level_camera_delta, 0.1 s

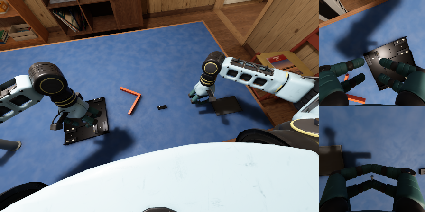R 202 548 290, 2 98 -20, -99 0 -13, 0, tips 19 -4 109, 19 4 109, -19 4 108, -19 -5 108. L -288 467 155, -3 98 -21, -99 0 11, 26, tips 19 21 109, 19 -21 109, -19 -21 109, -19 21 109. Base. Camera 1369, 0 90 44, 100 0 0

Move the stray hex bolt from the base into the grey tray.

R518501499500499500500t500504497i500495496m500497497r500503498 L500500500500500500501t500499500i500500500m500500500r500500499 B500500500
